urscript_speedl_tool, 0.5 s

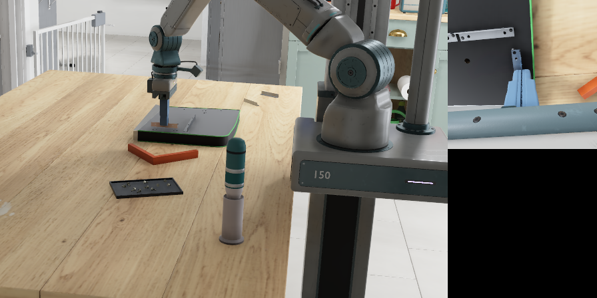R -137 522 1946, 0 100 0, -11 0 -99, 0. Base. Camera 581, 1 29 96, 100 -4 0

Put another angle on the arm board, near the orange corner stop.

speedl(in_tool([-0.001, -0.004, 0.018, 0.00, 0.00, 0.00]), a=5)
rq_move(254)
set_base([0.000, 0.000, 0.000])
